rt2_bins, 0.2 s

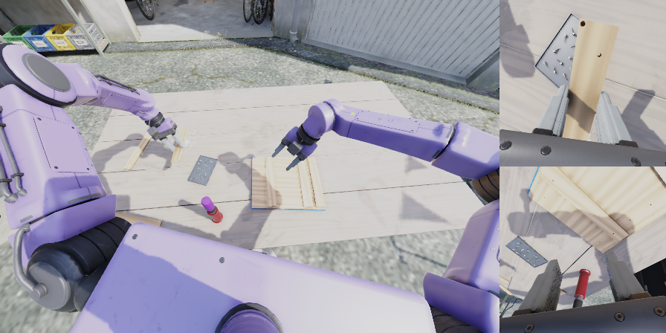R 456 -28 961, -16 37 -92, -47 -84 -26, 58. L 475 421 882, -14 -37 -92, -43 86 -28, 37. Base. Camera 116 15 1466, 49 11 -86, 22 -97 0

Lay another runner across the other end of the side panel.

0 121 127 130 152 135 117 98 119 103 144 103 138 133 182 128 128 128
